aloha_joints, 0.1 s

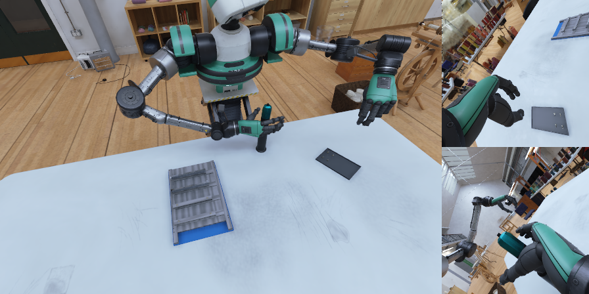R joints 80 50 -109 120 53 27 93, 335 81 186, -47 88 3, 88 47 10, 96, tips 15 -12 123, 21 106 124, 4 106 125, -13 107 122, -27 101 104. L joints 59 71 -29 104 88 -77 -9, 522 320 252, 1 0 -100, -82 57 -1, 30, tips 15 -24 124, 23 -69 125, 7 -69 125, -10 -40 66, -22 -39 59. Torso joints 213. Base. Camera 958 -240 694, -69 13 -71, 23 97 -5
[1.024, 1.233, -0.506, 1.813, 1.542, -1.342, -0.160, 0.31, 0.015, -0.024, 0.124, 0.023, -0.069, 0.125, 0.007, -0.069, 0.125, -0.010, -0.040, 0.066, -0.022, -0.039, 0.059, 1.389, 0.872, -1.903, 2.095, 0.927, 0.469, 1.625, 1.00, 0.015, -0.012, 0.123, 0.021, 0.106, 0.124, 0.004, 0.106, 0.125, -0.013, 0.107, 0.122, -0.027, 0.101, 0.104, 0.213, 0.000, 0.000, 0.000]

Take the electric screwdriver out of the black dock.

[1.023, 1.233, -0.506, 1.813, 1.542, -1.341, -0.161, 0.32, 0.015, -0.024, 0.124, 0.023, -0.069, 0.125, 0.007, -0.069, 0.125, -0.010, -0.040, 0.066, -0.021, -0.039, 0.059, 1.310, 0.832, -1.832, 2.112, 0.993, 0.403, 1.523, 1.00, 0.015, -0.012, 0.123, 0.021, 0.106, 0.125, 0.004, 0.107, 0.126, -0.013, 0.107, 0.122, -0.028, 0.104, 0.102, 0.213, 0.000, 0.000, 0.000]
